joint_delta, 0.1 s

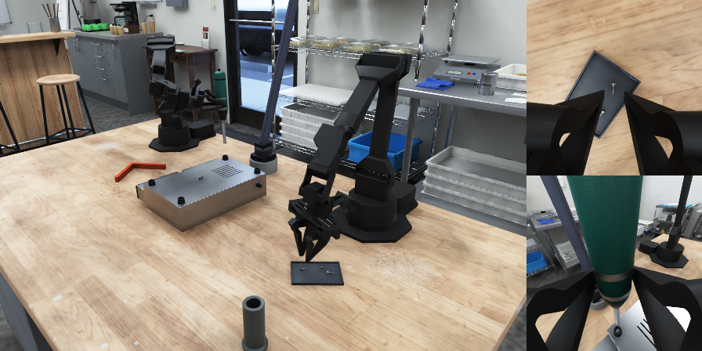R joints 53 10 98 74 82 74, 150 -29 262, -73 61 -30, 64 77 1, 37. L joints -4 -7 136 5 44 156, 342 477 44, 14 -5 -99, -29 -96 1, 23. Camera 943 953 587, -64 -65 -41, -71 71 -2

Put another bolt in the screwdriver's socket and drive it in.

R500500500500500500490 L499506502502484499487
